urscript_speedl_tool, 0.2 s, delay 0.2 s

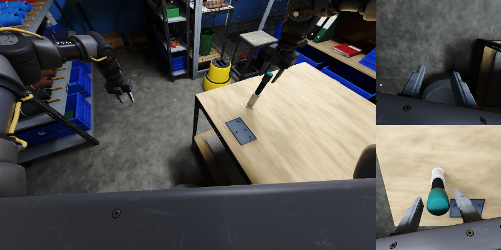R 378 372 514, 0 100 0, 58 0 -81, 56. L -341 513 498, 0 100 -1, 99 0 15, 46. Base. Camera 576, 0 84 54, 100 0 0

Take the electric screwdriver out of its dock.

speedl(in_tool([-0.001, 0.004, 0.049, 0.00, 0.00, 0.00]), a=5) # right
rq_move(217) # right
speedl(in_tool([0.000, 0.000, 0.000, 0.00, 0.00, 0.00]), a=5) # left
rq_move(148) # left
set_base([0.000, 0.000, 0.00])
